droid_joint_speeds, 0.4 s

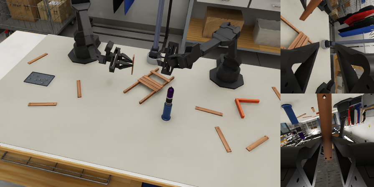R joints 36 9 128 112 64 52, 301 -86 173, -5 99 -10, -98 -3 22, 20. L joints 37 30 62 62 103 -34, 318 61 254, -71 -54 -45, -58 9 81, 34. Camera 1261 138 887, -72 -12 -69, -21 98 4

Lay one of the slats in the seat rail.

[0.22, 0.07, 0.04, 0.48, 0.02, -0.17, 0.77, -0.04, -0.10, 0.54, 0.41, -0.30, -0.79, 0.48]
